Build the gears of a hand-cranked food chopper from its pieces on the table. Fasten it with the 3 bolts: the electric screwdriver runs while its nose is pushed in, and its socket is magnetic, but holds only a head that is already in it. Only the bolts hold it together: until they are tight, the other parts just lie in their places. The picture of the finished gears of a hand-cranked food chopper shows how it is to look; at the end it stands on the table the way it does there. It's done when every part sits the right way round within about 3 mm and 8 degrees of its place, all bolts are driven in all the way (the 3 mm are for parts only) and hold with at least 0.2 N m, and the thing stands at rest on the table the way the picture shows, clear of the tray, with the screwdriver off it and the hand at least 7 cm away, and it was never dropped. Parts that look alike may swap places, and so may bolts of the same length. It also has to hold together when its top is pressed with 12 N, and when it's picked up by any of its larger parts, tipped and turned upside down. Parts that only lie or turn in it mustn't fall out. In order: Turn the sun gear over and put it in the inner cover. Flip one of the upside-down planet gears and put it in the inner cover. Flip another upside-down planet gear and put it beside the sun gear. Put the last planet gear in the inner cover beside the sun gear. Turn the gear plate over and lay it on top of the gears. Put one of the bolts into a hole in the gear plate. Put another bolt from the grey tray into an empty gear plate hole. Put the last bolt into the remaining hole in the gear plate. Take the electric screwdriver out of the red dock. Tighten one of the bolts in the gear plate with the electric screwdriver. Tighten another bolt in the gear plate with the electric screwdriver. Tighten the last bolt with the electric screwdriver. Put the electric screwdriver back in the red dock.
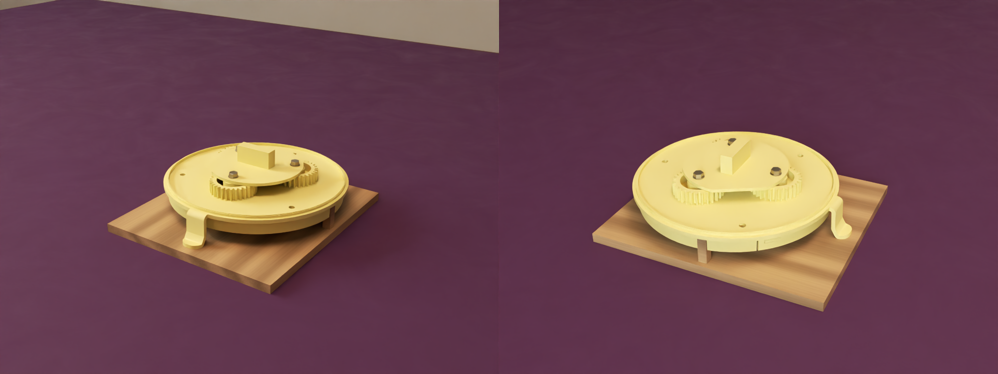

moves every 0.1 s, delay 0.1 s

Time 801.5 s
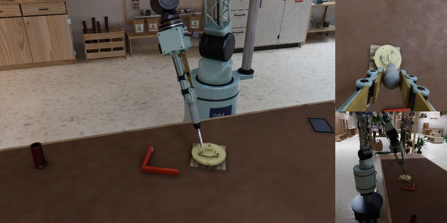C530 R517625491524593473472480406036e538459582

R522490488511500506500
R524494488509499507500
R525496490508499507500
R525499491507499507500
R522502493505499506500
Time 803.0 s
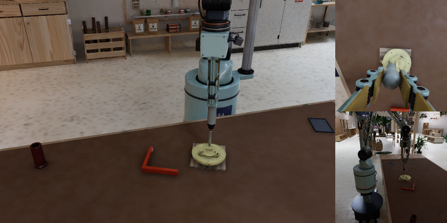C530 R535625483502600499476500403036e548461571

hold
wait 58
R499499500
hold
hold
hold
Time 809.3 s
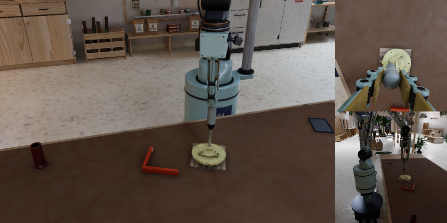C530 R535625483502600499476500403036e548461571

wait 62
R500500500
R500501500
R500501500
R500501500
R500501500
hold
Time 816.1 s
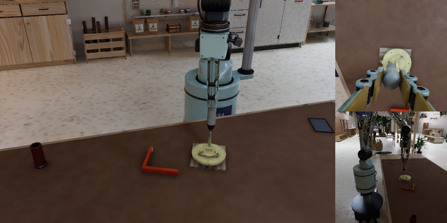C530 R535626483502600499476500403036e548461570

R500500500
R500501500
hold
R499501500
hold
hold
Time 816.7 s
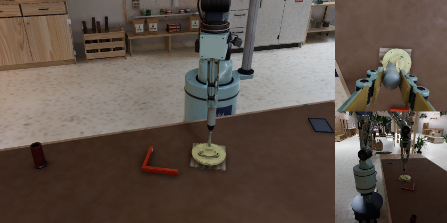C530 R535626483503600499476500403036e548461570

R500502500500500501500
R500503500
R500504500
R499504500
R500504501
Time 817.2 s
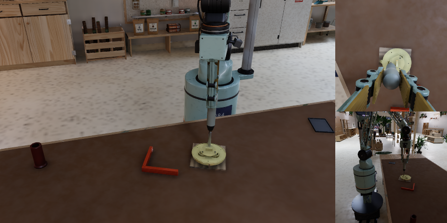C530 R535627483502600499476500403036e548461569

R500503500
R500503500
hold
R500504500
hold
